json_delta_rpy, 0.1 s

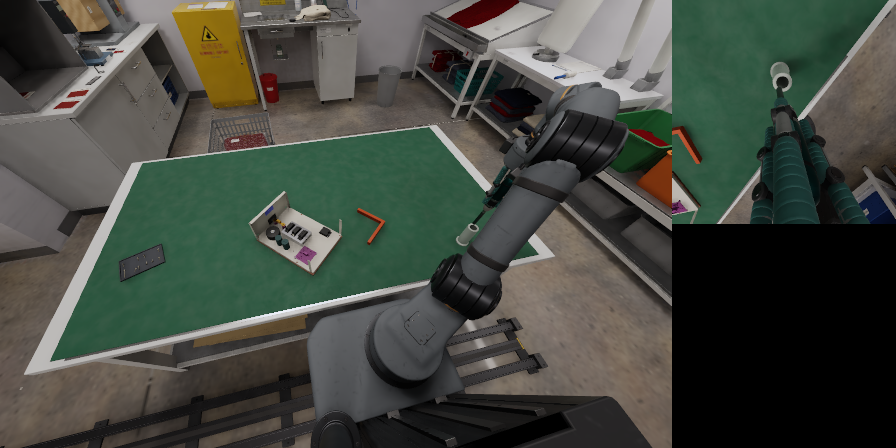R 379 -447 245, 1 0 -100, -25 -97 0, 30. Base. Camera 12 152 772, 58 -13 -80, -22 -98 0

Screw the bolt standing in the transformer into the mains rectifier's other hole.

{"arm": {"position": {"x": 4.1, "y": 16.5, "z": 7.4}, "grip": 0.00}}
